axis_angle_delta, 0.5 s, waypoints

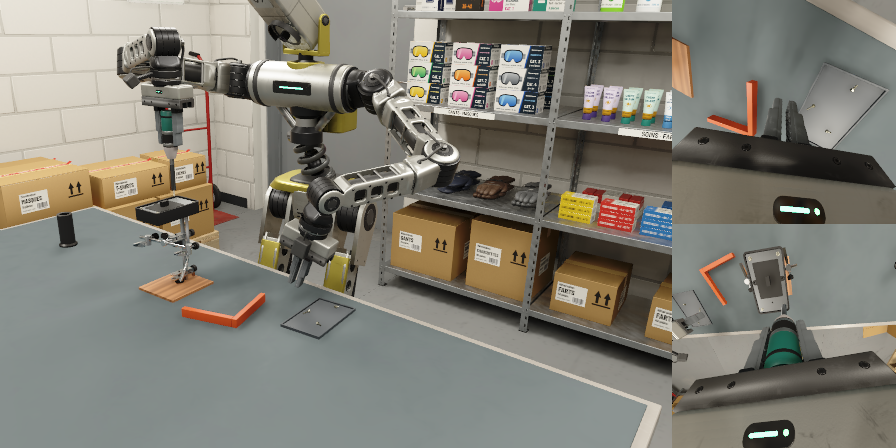R 461 -100 343, 1 0 -100, 0 -100 0, 34. L 451 227 71, 2 -32 -95, -5 95 -32, 8. Base. Camera 1419 835 595, -83 -44 -33, -48 88 2

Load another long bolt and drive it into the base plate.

right position: 0.0 0.0 0.1; rotation: 0.90 -0.33 -0.27 0.1; gripper: 0.0
left position: 1.8 2.9 -2.3; rotation: 0.60 -0.10 -0.79 28.9; gripper: 0.9
